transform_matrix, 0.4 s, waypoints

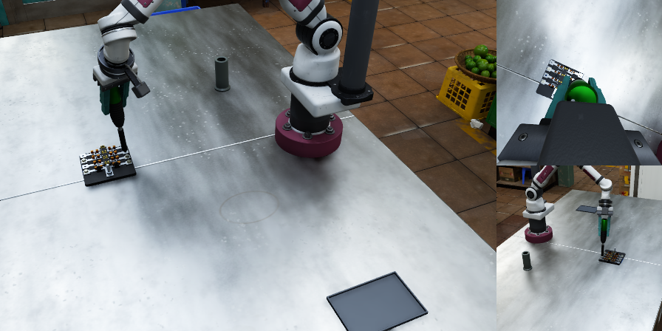R 455 -91 151, 11 -44 -89, -94 -32 4, 31. Camera 518 875 728, -29 -72 -63, -93 37 0
matrix: 0.309 -0.945 0.108 0.455 -0.840 -0.325 -0.436 -0.091 0.447 0.044 -0.894 0.151; gripper: 0.031

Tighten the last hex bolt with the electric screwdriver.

matrix: 0.306 -0.945 0.116 0.454 -0.860 -0.327 -0.392 -0.098 0.408 0.020 -0.913 0.150; gripper: 0.000
